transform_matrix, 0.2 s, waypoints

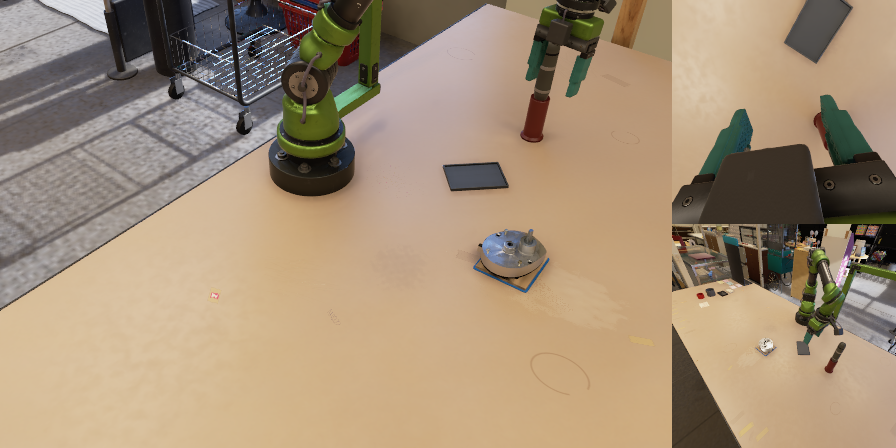R 342 267 212, -2 -16 -99, -100 6 1, 70. Camera 749 -820 841, -48 57 -66, 77 64 0
matrix: -0.060 -0.998 -0.015 0.342 -0.986 0.061 -0.156 0.267 0.157 0.006 -0.988 0.212; gripper: 0.070

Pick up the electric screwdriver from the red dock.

matrix: 0.200 -0.980 0.011 0.321 -0.976 -0.200 -0.082 0.312 0.083 0.006 -0.997 0.228
